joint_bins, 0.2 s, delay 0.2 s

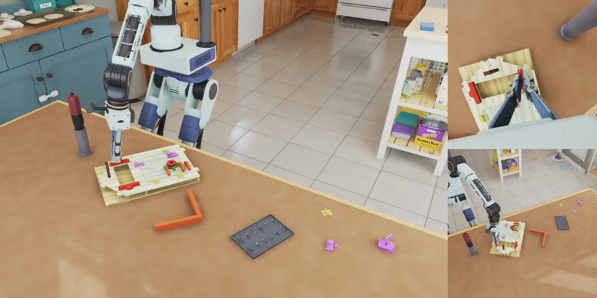R joints -33 61 -12 66 1 50 61, 631 255 56, 13 -12 -98, -55 -83 2, 7. Torso joints 346. Base. Camera 1348 1127 773, -71 -45 -54, -53 85 0

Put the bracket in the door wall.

128 128 128 128 128 128 128 33 128 128 128 128
